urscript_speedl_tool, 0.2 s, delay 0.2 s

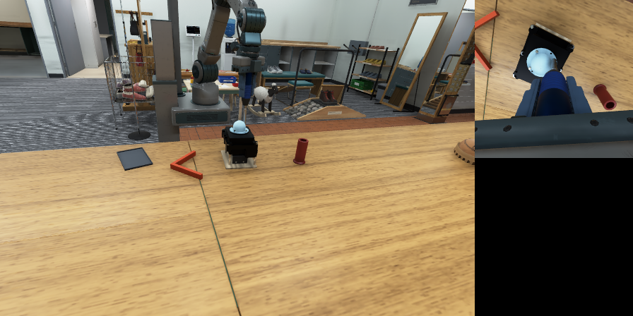R 44 204 876, -1 100 0, 76 0 65, 33. Base. Camera 458, 3 47 88, 100 -6 0

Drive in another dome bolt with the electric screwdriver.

speedl(in_tool([-0.001, 0.000, 0.001, 0.00, 0.00, 0.00]), a=5)
rq_move(255)
set_base([0.000, 0.000, 0.00])
